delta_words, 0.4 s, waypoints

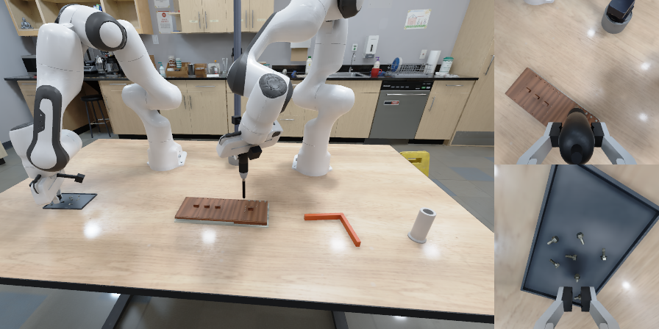R -719 505 713, 0 100 0, 37 0 -93, 9. L -15 322 693, -27 85 46, 87 0 50, 33. Camera 532, -1 46 89, 100 1 0

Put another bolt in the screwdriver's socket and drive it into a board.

R down 10 tipaway 0 open 1 L down 4 tipaway 0 close 32
